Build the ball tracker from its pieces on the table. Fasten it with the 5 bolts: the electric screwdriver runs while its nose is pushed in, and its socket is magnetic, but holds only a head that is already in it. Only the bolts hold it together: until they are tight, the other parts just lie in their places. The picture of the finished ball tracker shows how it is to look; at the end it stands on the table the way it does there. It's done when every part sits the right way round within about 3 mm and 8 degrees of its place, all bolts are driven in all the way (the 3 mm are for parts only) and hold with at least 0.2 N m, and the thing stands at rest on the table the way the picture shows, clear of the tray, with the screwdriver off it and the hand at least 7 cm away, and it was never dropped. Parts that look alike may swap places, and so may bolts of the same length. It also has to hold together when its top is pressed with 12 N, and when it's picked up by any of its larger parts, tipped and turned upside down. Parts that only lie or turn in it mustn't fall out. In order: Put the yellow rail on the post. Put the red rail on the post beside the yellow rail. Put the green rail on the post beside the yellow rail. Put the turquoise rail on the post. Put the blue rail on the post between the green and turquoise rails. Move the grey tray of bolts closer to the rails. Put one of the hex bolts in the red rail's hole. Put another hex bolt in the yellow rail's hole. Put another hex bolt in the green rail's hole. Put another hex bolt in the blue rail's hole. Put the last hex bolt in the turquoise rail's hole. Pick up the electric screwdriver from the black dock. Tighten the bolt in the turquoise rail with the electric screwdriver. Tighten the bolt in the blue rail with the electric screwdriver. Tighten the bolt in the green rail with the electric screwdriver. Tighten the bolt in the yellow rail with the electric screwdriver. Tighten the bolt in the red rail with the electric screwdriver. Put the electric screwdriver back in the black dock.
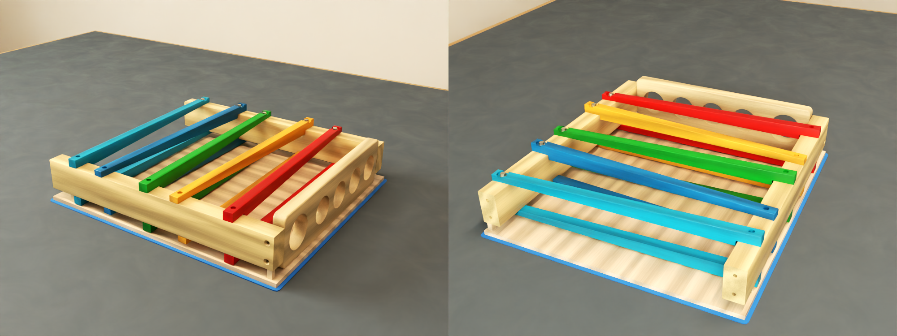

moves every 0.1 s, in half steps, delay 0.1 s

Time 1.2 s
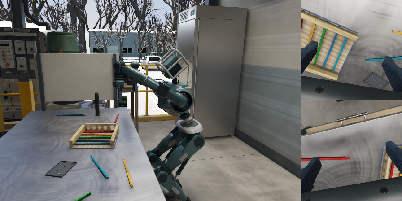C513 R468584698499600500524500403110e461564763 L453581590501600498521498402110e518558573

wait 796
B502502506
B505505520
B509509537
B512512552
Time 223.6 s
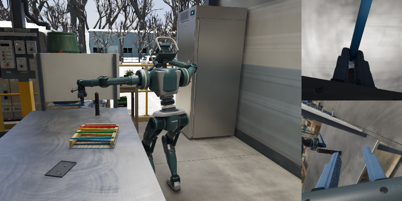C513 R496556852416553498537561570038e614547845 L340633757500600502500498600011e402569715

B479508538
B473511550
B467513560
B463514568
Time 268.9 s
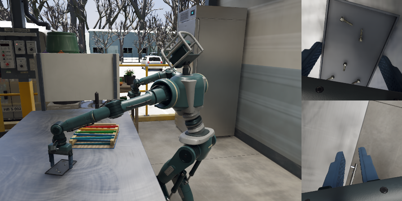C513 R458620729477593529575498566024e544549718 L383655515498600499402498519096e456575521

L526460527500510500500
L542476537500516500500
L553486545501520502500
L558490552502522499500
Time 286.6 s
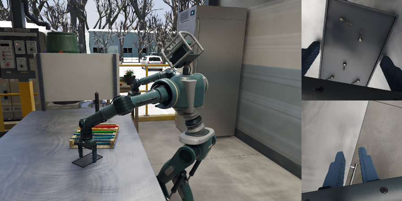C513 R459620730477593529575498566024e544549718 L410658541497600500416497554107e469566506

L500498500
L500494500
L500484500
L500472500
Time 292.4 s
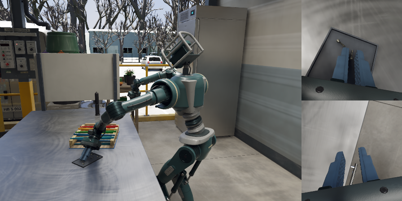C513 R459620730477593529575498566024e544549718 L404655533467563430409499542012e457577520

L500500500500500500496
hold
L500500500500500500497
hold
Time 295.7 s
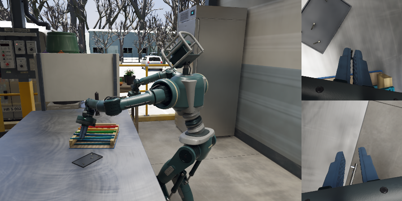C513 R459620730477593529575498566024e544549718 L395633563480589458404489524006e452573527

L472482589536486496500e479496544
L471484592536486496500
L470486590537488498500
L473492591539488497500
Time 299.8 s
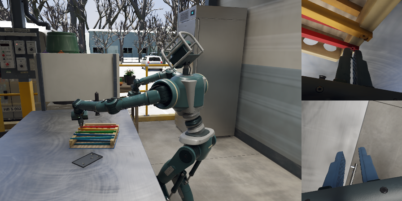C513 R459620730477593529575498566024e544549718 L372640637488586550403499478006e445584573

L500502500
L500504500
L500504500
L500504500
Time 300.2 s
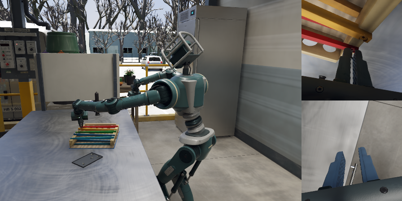C513 R459620730477593529575498566024e544549718 L372640637488586550402499478006e445584573

L499504498
hold
L502504499
hold
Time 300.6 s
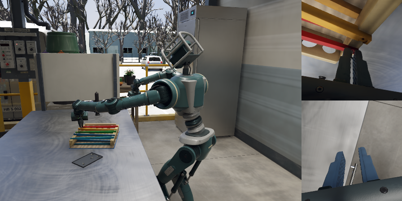C513 R459620730477593529575498566024e544549718 L372641637488586550402499478006e445584573

L501504502
hold
L501502502
L499502503
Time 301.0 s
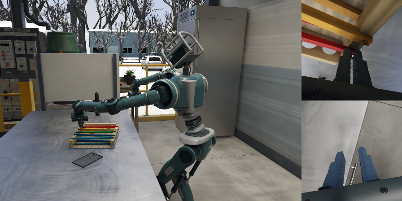C513 R459620730477593529575498566024e544549718 L372641637488586550403499478006e445585573

L498504501
hold
L499504498
L501504497
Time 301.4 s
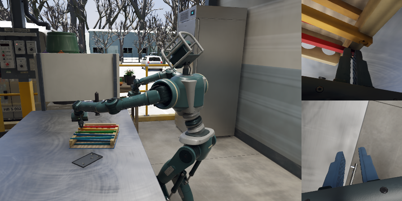C513 R459620730477593529575498566024e544549718 L372642638488586550402499478006e445585574

L501504497
hold
hold
L501504497
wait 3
Le499492503
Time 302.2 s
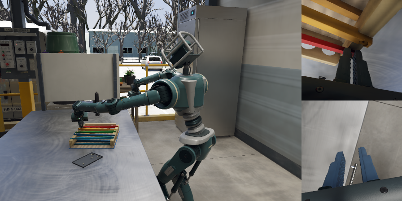C513 R459620730477593529575498566024e544549718 L372642638487585551403499478006e445585574

hold
hold
L501504497499500498500
hold
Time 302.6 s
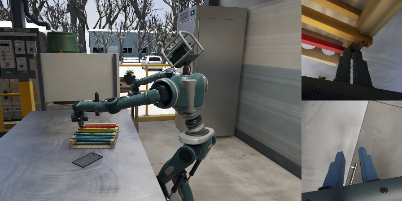C513 R459620730477593529575498566024e544549718 L372642638487585551402499478006e445584574

hold
hold
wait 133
L501504497499500498508
hold
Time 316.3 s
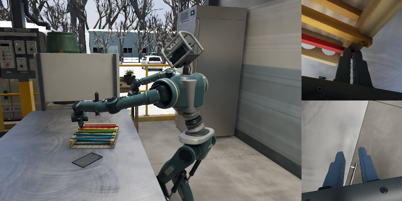C513 R459620730477593529575498566024e544549718 L372642638488585551402499478006e445584574

hold
L500502500498500501500
hold
L501500497
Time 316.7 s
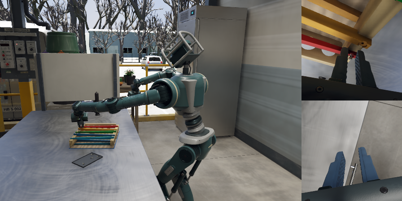C513 R459620730477593529575498566024e544549718 L372642637488586550402500478014e445584575

L502494495
L502480490
L502466490
L502458486501504502500
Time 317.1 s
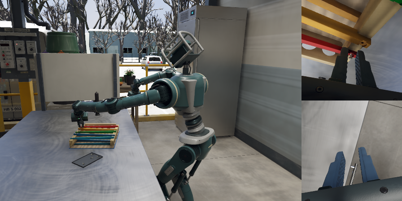C513 R459620730477593529575498566024e544549718 L372641636488586550402499478014e445584572

L504460485500510504510
L506464480499516507500
L504472476498524510500
L504484471496532511500
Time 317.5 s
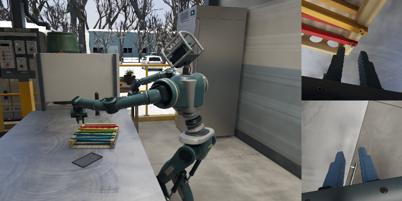C513 R459620730477593529575498566024e544549718 L373633633489586550401496484024e444581565

L504494471497536512500
L504498471498536514500
L505498469496536515500
L506496471496536515500
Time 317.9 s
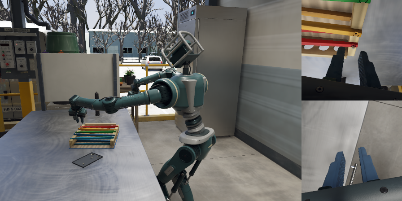C513 R459620730477593529575498566024e544549718 L374630627493586551401487508024e443580561

L506498471498536514500
L506498471497536512500
L506500471495536513500
L506498471496536515500
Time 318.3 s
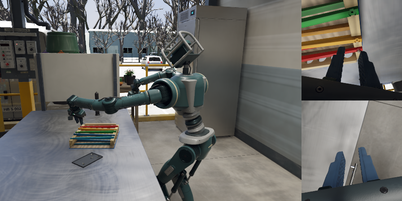C513 R459620730477593529575498566024e544549718 L375630621497587550409478534024e443579558

L505498469496536515500
L505498469498536514500
L507498468498536514500
L508500465500536513500
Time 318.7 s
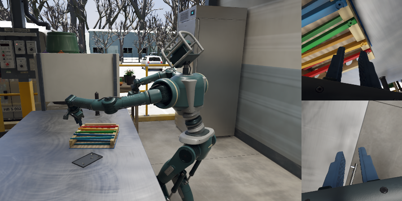C513 R459620730477593529575498566024e544549718 L377629615501588548424470557024e444579555

L510498466502536513500
L511496468503536512500
L511496468505536511500
L512496465505536511500
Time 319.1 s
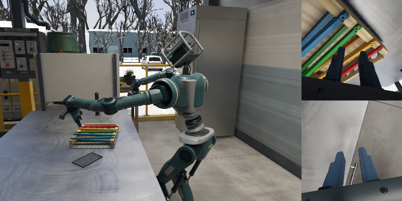C513 R459620730477593529575498566024e544549718 L379629609505588548444463574024e444579551

L513496463506536513500
L513496463506536513500
L513498463506538513500
L511500463506538513500
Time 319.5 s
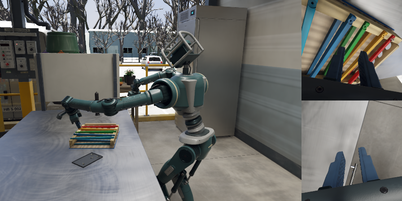C513 R459620730477593529575498566024e544549718 L382628601510586549469456584024e446579545

L511498463506538513500
L513496463505536511500
L513496463505536511500
L514498464506536513500
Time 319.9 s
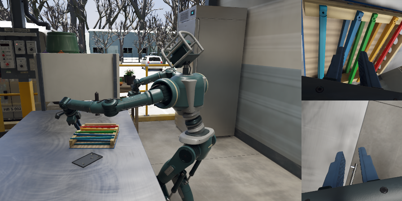C513 R459620730477593529575498566024e544549718 L385627593516585549497450587024e447578542

L514500464506534513500
L515502466509534514500
L517502465511534513500
L516502464513534514500
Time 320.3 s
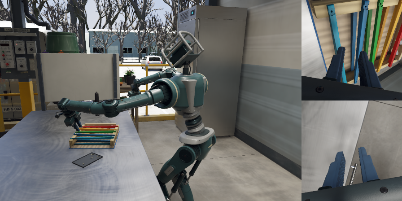C513 R459620730477593529575498566024e544549718 L389627586520585549523447582024e448578537

L518504463515536513500
L518504464515536513500
L518504464515534513500
L517504467516534515500
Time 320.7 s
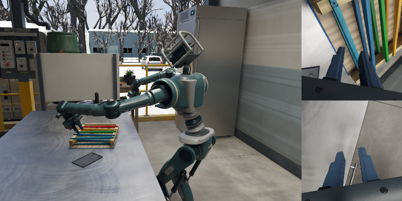C513 R459620730477593529575498566024e544549718 L393628578525582551548443567024e451579532

L517504465516534515500
L517506467515532513500
L517506467514532511500
L517504467515534513500
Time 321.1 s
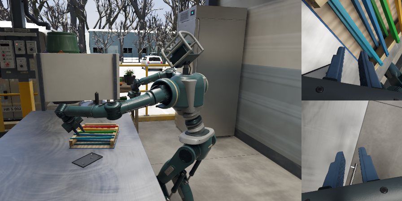C513 R459620730477593529575498566024e544549718 L397628571530579554568443547024e453579527

L517504465515534513500
L518508464514532515500
L519510466517532516500
L519514466519530517500
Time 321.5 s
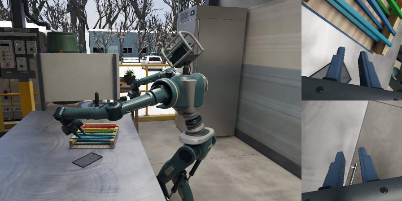C513 R459620730477593529575498566024e544549718 L401630563535577554582447523024e455579525

L519516466519528517500
L520516468519526517500
L519514471522526518500
L520516473522526518500
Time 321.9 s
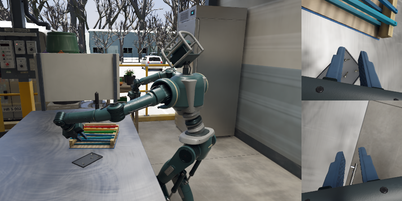C513 R459620730477593529575498566024e544549718 L405633556537574557590456498024e458579520

L519520471522526518500
L520520468522528518500
L520520468522528518500
L521520470520528519500
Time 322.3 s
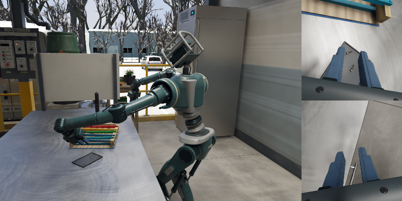C513 R459620730477593529575498566024e544549718 L409637550539569561592471474024e460580517

L520520473520528519500
L520520473520526519500
L520524477519522515500
L519530484514518511500
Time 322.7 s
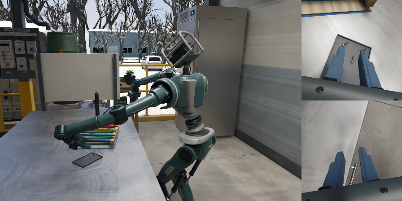C513 R459620730477593529575498566024e544549718 L414641544542565563588489453024e461582516

L515534495510512506500
L511538504504506505500
L509536509
L506526508500502500500
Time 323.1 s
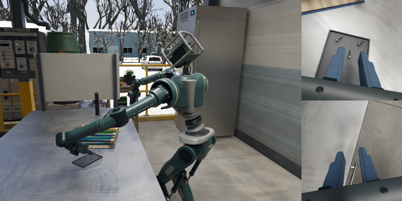C513 R459620730477593529575498566024e544549718 L417648542544563564583499445024e462586518

L504514505
L501506502
L500502500
hold
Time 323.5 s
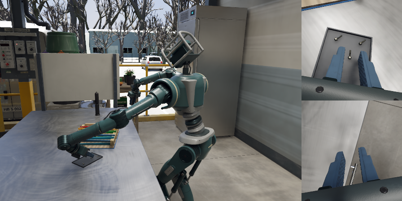C513 R459620730477593529575498566024e544549718 L418652543544563564583499444024e462587519

hold
hold
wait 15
L500500500500498500493
L501502502500496500500
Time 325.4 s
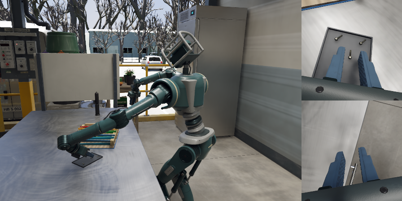C513 R459620730477593529575498566024e544549718 L418652543544563564583499444024e462587519

L502506504500492500493
L502508504500488500495
L502510504498488501500
L502510504498492501500
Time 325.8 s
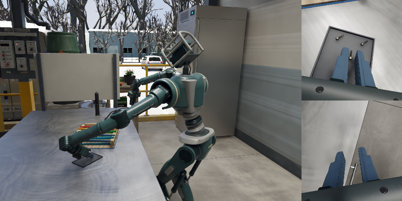C513 R459620730477593529575498566024e544549718 L418653544540563567586499450012e463587516

L501510502500496500500
L500506500
L500504500
hold
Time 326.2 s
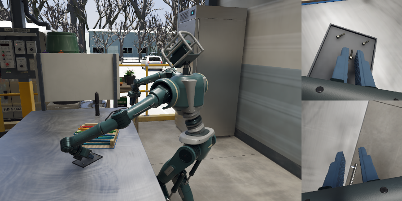C513 R459620730477593529575498566024e544549718 L418655544538563567588499452012e464586515

L500502500
hold
L500500500500500500495
hold
L500500500500500500497
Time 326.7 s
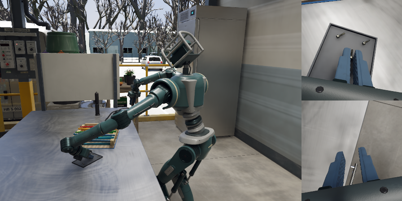C513 R459620730477593529575498566024e544549718 L418655544538563567588499452007e464587515

hold
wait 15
L500498500
L501494497
L501482497
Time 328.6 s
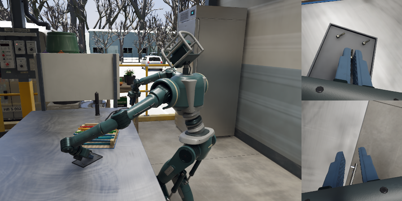C513 R459620730477593529575498566024e544549718 L418655544538563567588499452006e464587515

L500470500
L497458508499502503500
L493450517497506508500
L487448528494510514500
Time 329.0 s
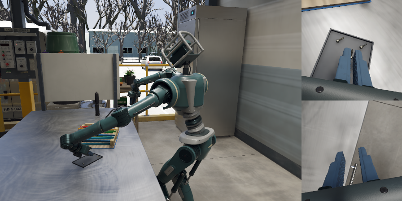C513 R459620730477593529575498566024e544549718 L418649544538564567588499452006e465582512

L484454541493516521500
L480460552492520526500
L474464557492522529500
L472468558490522529500
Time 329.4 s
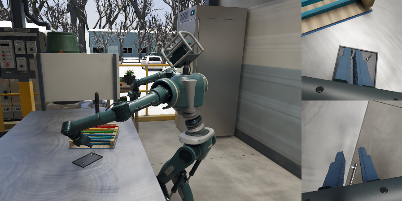C513 R459620730477593529575498566024e544549718 L415640552535572560581508442006e466575510

L472472558488522530500
L471474559488522530500
L471476559490524529500
L471480559490524529500
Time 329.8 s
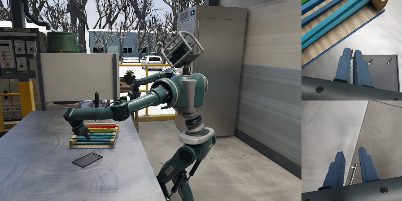C513 R459620730477593529575498566024e544549718 L408634564527584548568519429006e463575512

L469482559490522529500
L468484562490522529500
L468486562490522529500
L471488559490522529500
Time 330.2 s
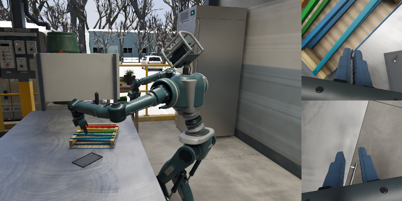C513 R459620730477593529575498566024e544549718 L401630576515592537550525417006e459579519

L471490554490522529500
L472492553490522529500
L472494558490522529500
L470494563488522530500
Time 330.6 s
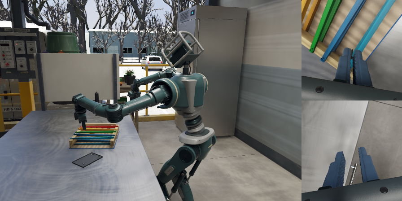C513 R459620730477593529575498566024e544549718 L394628587501596528530527408006e454582527

L469494564488524530500
L469494564490524529500
L469496559490522529500
L469500559491522531500
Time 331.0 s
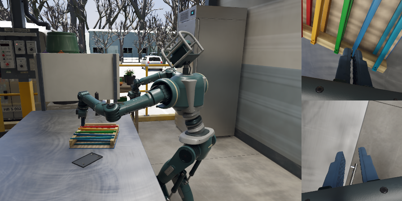C513 R459620730477593529575498566024e544549718 L387627600485596521509523403006e450584537

L469508559489522532500
L470510561488524530500
L470508563488524530500
L471508560490522529500
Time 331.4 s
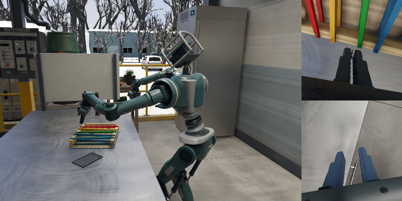C513 R459620730477593529575498566024e544549718 L380628613467593517488514402006e447585546

L474514552492518526500
L480524541494514520500
L487532528495510513500
L494534514497506508500
